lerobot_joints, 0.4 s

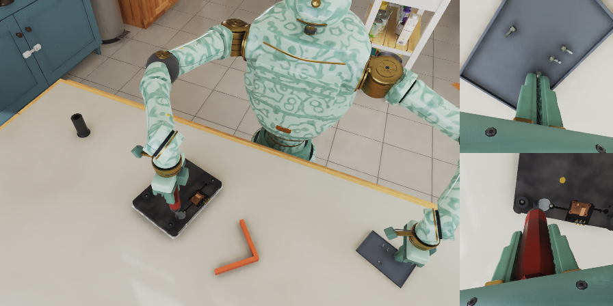R joints 112 23 -94 60 -120 113 80, 651 -188 937, 0 0 -100, -98 -18 0, 30. L joints 80 74 -80 95 -126 93 -95, 485 461 775, 0 0 -100, -100 -4 0, 3. Torso joints 212. Base. Camera 1017 98 1671, -59 -21 -78, -39 92 4
{"right_j1.pos": 112.1, "right_j2.pos": 23.1, "right_j3.pos": -94.4, "right_j4.pos": 60.1, "right_j5.pos": -120.2, "right_j6.pos": 112.9, "right_j7.pos": 79.7, "right_grip.pos": 27, "left_j1.pos": 80.4, "left_j2.pos": 73.9, "left_j3.pos": -80.0, "left_j4.pos": 94.7, "left_j5.pos": -125.7, "left_j6.pos": 93.3, "left_j7.pos": -94.6, "left_grip.pos": 2, "t1.pos": 211.9, "forward.pos": 0.0, "left.pos": 0.0, "turn_left.pos": 0.0}

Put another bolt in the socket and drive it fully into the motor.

{"right_j1.pos": 111.5, "right_j2.pos": 23.0, "right_j3.pos": -94.4, "right_j4.pos": 59.7, "right_j5.pos": -120.1, "right_j6.pos": 112.6, "right_j7.pos": 79.6, "right_grip.pos": 18, "left_j1.pos": 84.8, "left_j2.pos": 74.1, "left_j3.pos": -78.4, "left_j4.pos": 98.8, "left_j5.pos": -126.7, "left_j6.pos": 100.8, "left_j7.pos": -94.2, "left_grip.pos": 5, "t1.pos": 211.6, "forward.pos": 0.0, "left.pos": 0.0, "turn_left.pos": 0.0}
